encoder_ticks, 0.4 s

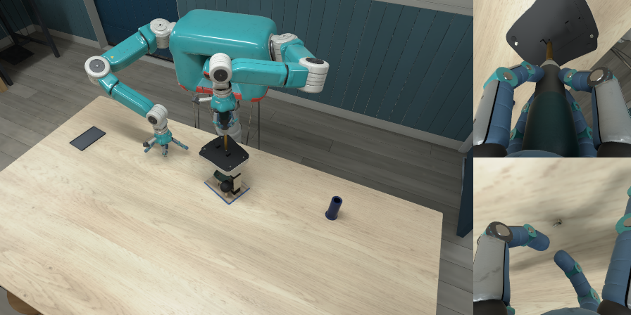R joints 72 48 -98 114 -111 64 65, 355 -182 38, 0 0 -100, -93 -36 0, 12, tips 0 -13 111, 92 0 112, 0 12 111, -94 0 110. L joints 96 49 -67 97 -74 100 -39, 438 143 362, -3 1 -100, -34 -94 0, 22, tips 0 17 122, 20 0 123, 0 -18 122, -16 0 122. Torso joints 468. Base. Camera 1212 430 1079, -64 -21 -74, -29 96 -1
2865,2595,938,3346,786,2777,2787,12,0,-13,111,92,0,112,0,12,111,-94,0,110,3141,2604,1291,3153,1207,3185,1600,22,0,17,122,20,0,123,0,-18,122,-16,0,122,468,0,0,2048

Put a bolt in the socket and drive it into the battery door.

2865,2595,938,3346,785,2777,2787,12,0,-13,111,95,0,109,0,13,111,-96,0,109,3139,2604,1290,3154,1204,3183,1599,8,2,-5,109,-13,1,100,8,14,99,10,1,104,468,0,0,2048
